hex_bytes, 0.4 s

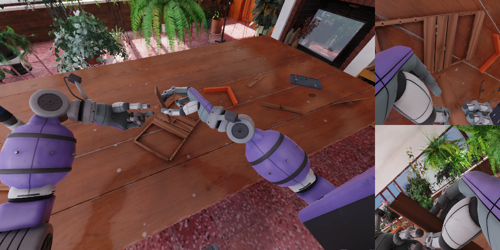R -65 294 324, -98 16 -9, -13 -29 95, 27, tips 16 28 124, 24 69 125, 6 69 125, -10 42 58. L -121 316 323, 99 -11 11, -8 -96 -28, 11, tips 15 -28 125, 15 -65 125, 6 -43 74, -10 -40 66. Base. Head -23 50. Camera 480, 0 77 64, 100 0 0

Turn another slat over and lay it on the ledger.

800800800800800800E018008008008008008008008008008008008007F48058687E58087FDE28800800800800800800800800800800800800800800800800800
